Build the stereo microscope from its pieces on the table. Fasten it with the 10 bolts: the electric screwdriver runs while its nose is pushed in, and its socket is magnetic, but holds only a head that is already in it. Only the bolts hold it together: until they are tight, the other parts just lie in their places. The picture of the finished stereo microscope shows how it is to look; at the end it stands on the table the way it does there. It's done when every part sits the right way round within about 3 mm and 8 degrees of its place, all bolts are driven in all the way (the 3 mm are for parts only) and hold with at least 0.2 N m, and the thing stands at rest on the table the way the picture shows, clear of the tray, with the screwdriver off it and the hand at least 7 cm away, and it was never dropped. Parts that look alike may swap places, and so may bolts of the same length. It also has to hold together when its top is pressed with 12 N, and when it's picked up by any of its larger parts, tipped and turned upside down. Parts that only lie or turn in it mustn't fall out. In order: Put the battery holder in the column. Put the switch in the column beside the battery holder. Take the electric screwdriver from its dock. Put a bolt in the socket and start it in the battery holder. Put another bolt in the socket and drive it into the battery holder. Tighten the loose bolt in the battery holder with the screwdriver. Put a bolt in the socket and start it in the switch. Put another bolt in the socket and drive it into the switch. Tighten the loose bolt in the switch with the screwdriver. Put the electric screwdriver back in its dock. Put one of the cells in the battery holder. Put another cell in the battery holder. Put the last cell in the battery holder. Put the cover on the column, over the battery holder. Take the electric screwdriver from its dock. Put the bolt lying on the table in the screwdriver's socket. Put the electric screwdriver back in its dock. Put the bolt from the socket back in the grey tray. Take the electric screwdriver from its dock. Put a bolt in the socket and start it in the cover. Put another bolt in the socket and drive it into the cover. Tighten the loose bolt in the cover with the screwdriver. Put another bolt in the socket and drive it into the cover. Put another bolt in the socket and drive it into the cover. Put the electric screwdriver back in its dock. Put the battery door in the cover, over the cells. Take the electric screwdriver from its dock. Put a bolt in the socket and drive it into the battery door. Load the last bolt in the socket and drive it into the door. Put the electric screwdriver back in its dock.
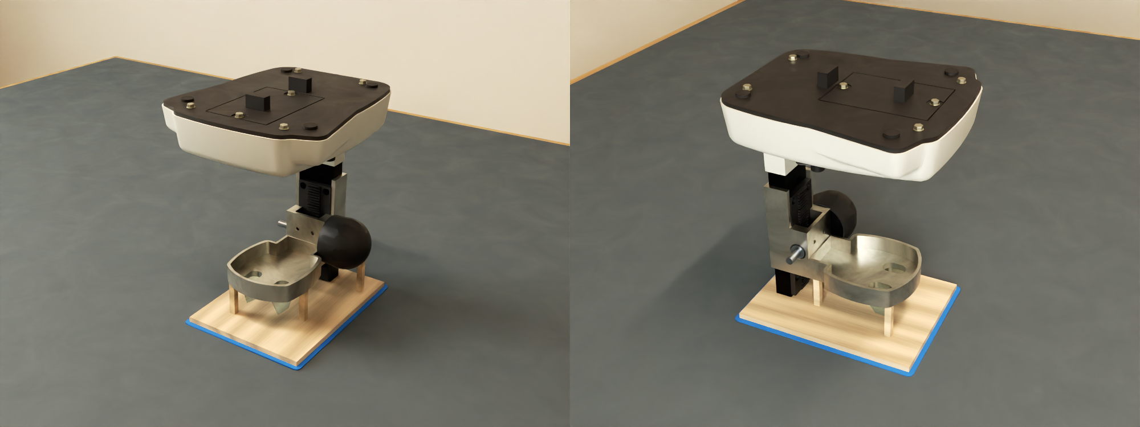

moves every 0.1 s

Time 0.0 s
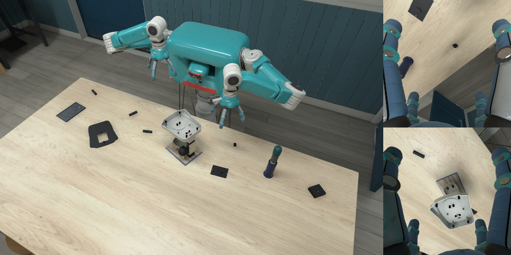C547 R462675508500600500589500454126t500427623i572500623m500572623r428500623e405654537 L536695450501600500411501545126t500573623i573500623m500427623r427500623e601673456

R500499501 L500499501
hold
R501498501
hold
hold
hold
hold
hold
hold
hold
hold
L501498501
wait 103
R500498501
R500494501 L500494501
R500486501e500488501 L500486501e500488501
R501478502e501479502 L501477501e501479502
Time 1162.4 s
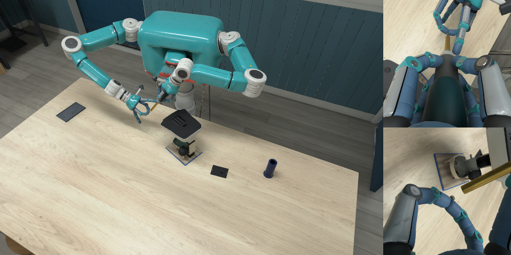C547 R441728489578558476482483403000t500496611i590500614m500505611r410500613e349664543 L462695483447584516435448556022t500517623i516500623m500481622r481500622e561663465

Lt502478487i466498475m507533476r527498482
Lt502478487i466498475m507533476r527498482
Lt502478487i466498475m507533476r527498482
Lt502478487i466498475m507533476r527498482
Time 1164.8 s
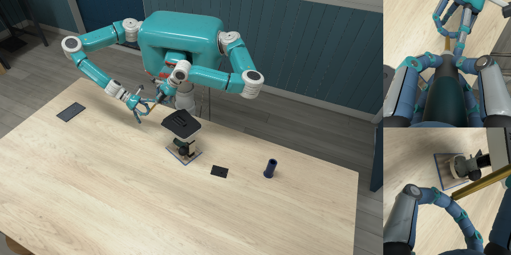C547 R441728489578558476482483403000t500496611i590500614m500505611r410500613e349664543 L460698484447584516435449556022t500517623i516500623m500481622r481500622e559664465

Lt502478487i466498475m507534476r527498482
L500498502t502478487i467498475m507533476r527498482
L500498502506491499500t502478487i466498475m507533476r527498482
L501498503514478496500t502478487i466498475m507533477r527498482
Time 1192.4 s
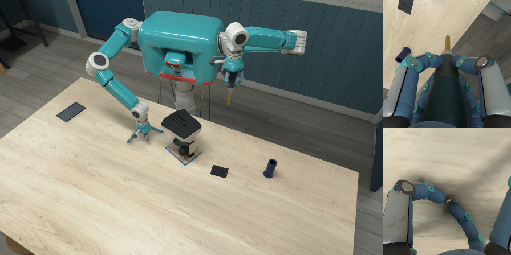C547 R432768481500600500463500593012t500487611i596500608m500512611r405500610e386669512 L539666471501600499420501560022t500517623i516500623m500481622r481500622e604634495

Rm500504502 Lt502479487i466497475m506533477r527496483
R498499502 Lt502479487i466497475m506533477r527496483
R499501502 Lt502479487i466497475m506533476r527496483
Rt500498501m500502501 Lt502479487i466497475m506534476r527496483
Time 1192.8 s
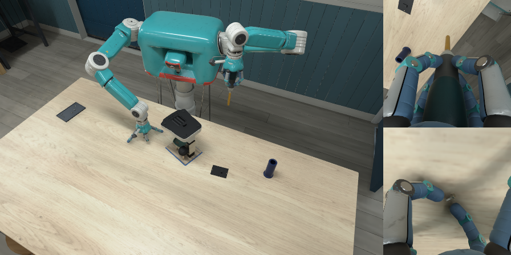C547 R432768481500600500463500593016t500486612i596500608m500515612r405500610e385668512 L539666471501600499420501560022t500517623i516500623m500481622r481500622e604634495

R500502501500500500500t500499501 Lt502479487i466497475m506533476r527496483
Rm500501501 Lt502479487i466496475m506533477r527496483
Rm500500501 Lt502479487i466496475m506533477r527496483
Rt500502499i499500501m500496498r499500499 Lt502479487i466496474m506533476r527496482
Rt500504497i495500504m500493496r501500501 Lt502479487i466496475m506534476r527496483
Rt500505496m500492495r505500504 Lt502479487i466496475m506533476r527496483
R499500502t500504498i495500504r507500505 Lt502479487i466496475m506533477r527496483
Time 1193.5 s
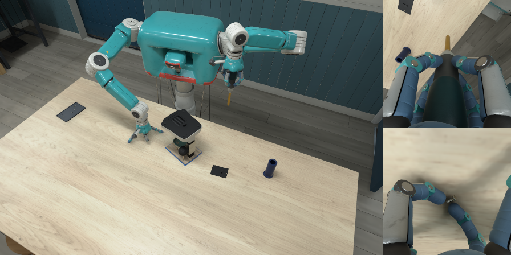C547 R432769481500600500463500593007t500489609i594500610m500510609r406500610e385669512 L539666471501600500420501560022t500517623i516500623m500481622r481500622e604634495

Rt500498502i502500498m500503502r498500498 Lt502479487i466496475m506533477r527496483
Rr498500498 Lt502479487i466496474m506533476r527496482
Rr496500496 Lt502479487i466496475m506534476r527496483
Ri502500498 Lt502479487i466496475m506533476r527496483
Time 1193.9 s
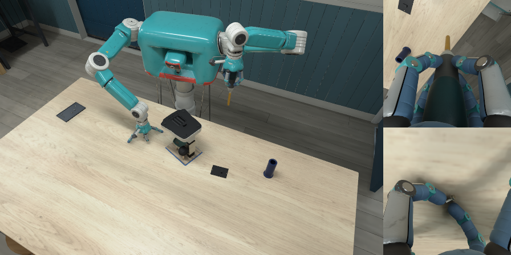C547 R432769481500600500463500593009t500489610i595500609m500511610r405500609e385669512 L539666471501600499420501560022t500517623i516500623m500481622r481500622e604634495

Ri501500499m500502502r499500499 Lt502479487i466496475m506533477r527496483
Rt500497502m500503502 Lt502479487i466496475m506533477r527496483
Lt502479487i466496474m506533476r527496482
Rt500497503m500503503 Lt502479487i466496475m506534476r527496483
Rt500497503m500503503 Lt502479487i466496475m506533476r527496483
Rm500504503 Lt502479487i466496475m506533477r527496483
Rt500496503 Lt502479487i466496475m506533477r527496483
Lt502479487i466496474m506533476r527496482
Rm500504503 Lt502479487i466496475m506534476r527496483
Rm500505503 Lt502479487i466496475m506533476r527496483
Rt500496503 Lt502479487i466496475m506533477r527496483
Lt502479487i466496475m506533477r527496483
Lt502479487i466496474m506533476r527496482
Rt500496503m500505503 Lt501479487i466496475m506534476r527496483
Lt501479487i466496475m506533476r527496483
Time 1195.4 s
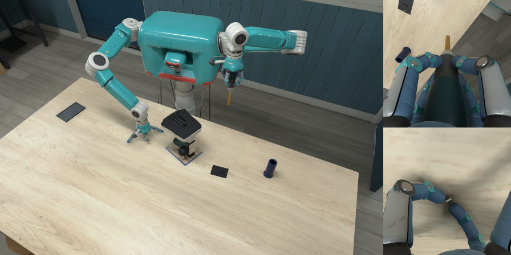C547 R432768481500600500463500593012t500487611i596500608m500513611r404500608e385669512 L539666471501600499420501560022t500517623i516500623m500481622r481500622e604634495

Lt501479487i466496475m506533477r527496483
Lt501479487i466496475m506533477r527496483
Rt500496503 Lt501479487i466496474m506533476r527496482
Rm500504503 Lt501479487i466496475m506534476r527496483
Lt501479487i466496475m506533476r527496483
Lt501479487i466496475m506533477r527496483
Lt501479487i466496475m506533477r527496483
Lt501479487i466496474m506533476r527496482
Lt501479487i466496474m506534476r527496482
Lt501479487i466496475m506533476r527496483
Lt501479487i466496475m506533477r527496483
Lt501479487i466496475m506533477r527496483
Rt500496503 Lt501479487i466496474m506533476r527496482
Lt501479487i466496474m506534476r527496482
Lt501479487i466496475m506533476r527496483
Lt501479487i466496475m506533477r527496483
Rm500504503 Lt501479487i466496475m506533477r527496483
Lt501479487i466496474m506533476r527496482
Lt501479487i466496474m506534476r527496482
Lt501479487i466496475m506533476r527496483
Lt501479487i466496475m506533477r527496483
Lt501479487i466496475m506533477r527496483
Lt501479487i466496474m506533476r527496482
Lt501479487i466496474m506534476r527496482
Lt501479487i466496475m506533476r527496482
Lt501479487i466496475m506533477r527496483
Lt501479487i466496475m506533477r527496483
Lt501479487i466496474m506533476r527496482
Lt501479487i466496474m506534476r527496482
R499500501t500501502m500499502 Lt501479487i466496475m506533476r527496482
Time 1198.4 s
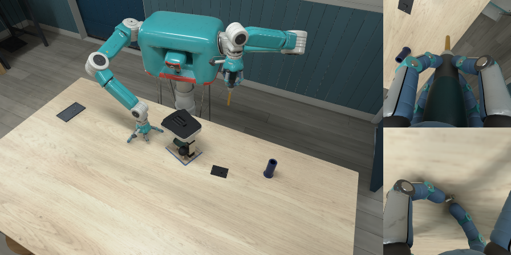C547 R432768481500600500463500593012t500487611i596500608m500513611r404500608e385669512 L539666471501600499420501560022t500517623i516500623m500481622r481500622e604634495

Rt500504501m500496501 Lt501479487i466496475m506533477r527496483
Rt500505500m500495500 Lt501479487i466496475m506533477r527496483
Rt500506499m500494499 Lt501479487i466496474m506533476r527496482
Rt500506499m500494499 Lt501479487i466496474m506534476r527496482
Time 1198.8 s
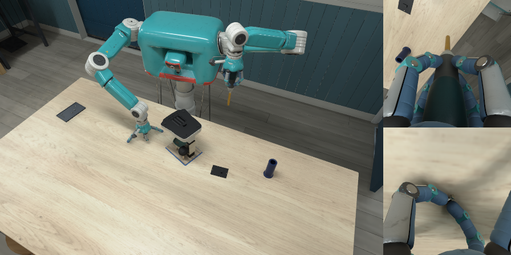C547 R432768481500600500463500593002t500493611i596500608m500508611r404500608e385669512 L539666471501600499420501560022t500517623i516500623m500481622r481500622e604634495

Rt500505500m500495500 Lt501479487i466496475m506533476r527496482
Rm500495500 Lt501479487i466496475m506533477r527496483
Rt500501499i499500501m500498498r501500501 Lt501479487i466496475m506533477r527496483
Rt500502497i498500502m500496496r503500503 Lt501479487i466496474m506533476r527496482
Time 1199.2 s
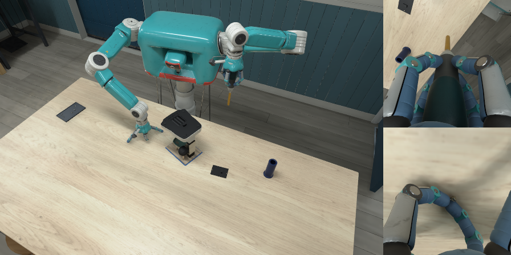C547 R432768481500600500463500593000t500495612i596500608m500506612r404500608e385669512 L539666471501600499420501560022t500517623i516500623m500481622r481500622e604634495

Ri496500503r505500504 Lt501479487i466496474m506534476r527496482
Rt500502498i495500504r505500504 Lt501479487i466496475m506533476r527496482
Ri495500504m500497498r505500504 Lt501479487i466496475m506533477r527496483
Ri496500503r505500504 Lt501479487i466496475m506533477r527496483
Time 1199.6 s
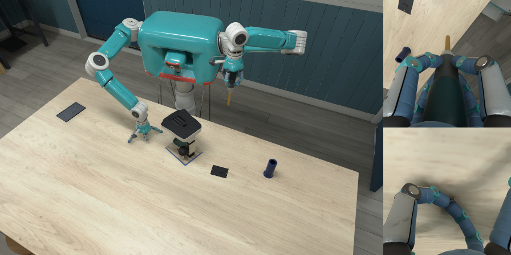C547 R432768481500600500463500593000t500495610i593500611m500506610r407500611e385669512 L539666471501600499420501560022t500517623i516500623m500481622r481500622e604634495

Ri496500503r505500504 Lt501479487i466496474m506533476r527496482
Ri495500504r505500504 Lt501479487i466496474m506534476r527496482
Rr505500504 Lt501479487i466496475m506533476r527496482
Lt501479487i466496475m506533477r527496483
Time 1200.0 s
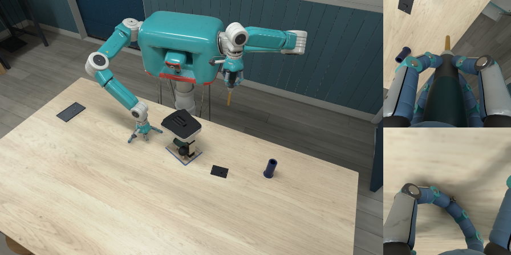C547 R432768481500600500463500593000t500495610i592500612m500506610r408500612e385669512 L539666471501600499420501560022t500517623i516500623m500481622r481500622e604634495

Rt500504497i495500504m500493496 Lt501479487i466496475m506533477r527496483
Rt500507495m500490492 Lt501479487i466496474m506533476r527496482
R500497501t500507494m500489491r505500504 Lt501479487i466496474m506534476r527496482
R500495501t500508494m500488491 Lt501479487i466496475m506533476r527496482
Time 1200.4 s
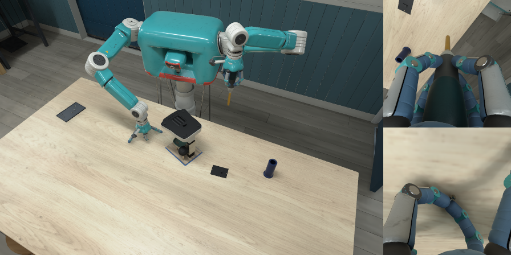C547 R432768481500600500463500593000t500495610i591500613m500506610r409500613e385668512 L539666471501600499420501560022t500517623i516500623m500481622r481500622e604634495

R500489501i495500504m500487490r505500504 Lt501478487i466496475m506533477r527496483
R499483501t500508493i494500504r505500503 Lt501478487i466496475m506533477r527496483
R492477503i494500504m500487489r503500502 Lt501479487i466496475m506533477r527496483
R483474507r502500501 Lt501479487i466496475m506533477r527496483
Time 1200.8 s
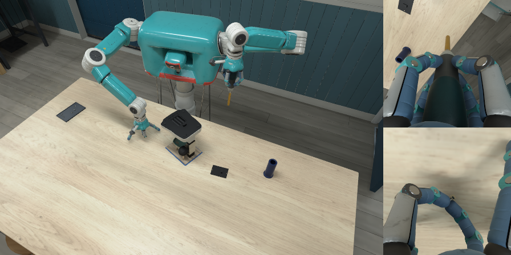C547 R430762482500600500463500593000t500495610i585500617m500506610r415500617e382664513 L539666471501600500420501560022t500517623i516500623m500481622r481500622e604634495

R475474511i496500503r504500502 Lt501479487i466496474m506533476r527496482
R471476513500501500500i497500502e474476516 Lt501479487i466496474m506534476r527496482
R474480513500510497500i498500501r505500503 Lt501479487i466496475m506533476r527496482
R480484510499523494500i501500499r505500502 Lt501478487i466496475m506533477r527496483
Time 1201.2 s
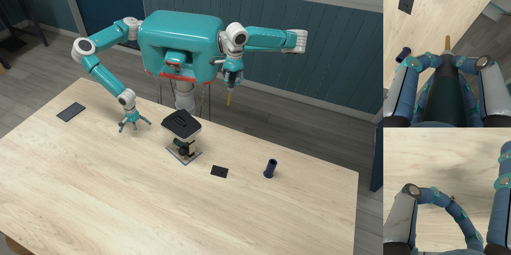C547 R418752487503600499473501596000t500495610i581500620m500506610r419500620e371654520 L539666471501600499420501560022t500517623i516500623m500481622r481500622e604633495

R486490509500535491500i501500499r504500502 Lt501478487i466496475m506533477r527496483
R491492507501542488500i499500500 Lt501479487i466496475m506533477r527496483
R493493508502545487500r503500501e477500522 Lt501479487i466496475m506533477r528496483
R493493508504546486500i497500502 Lt501479487i466496474m506533476r528496482
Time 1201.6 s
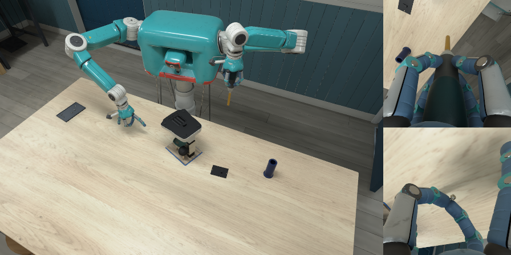C547 R414749490519598494536499593000t500495610i580500620m500506610r424500621e360654529 L539666471501600500420501560022t500517623i516500623m500481622r481500622e604633495

R494492507507545485500i496500502 Lt501479487i466496475m506534476r528496482
R494492507509545485500e482501523 Lt501479487i466496475m506533476r528496482
R493492507511545484500i499500500 Lt501478487i466496475m506533477r528496483e500502500
R493493508512543484500i499500500 Lt501478487i466496475m506533477r528496483
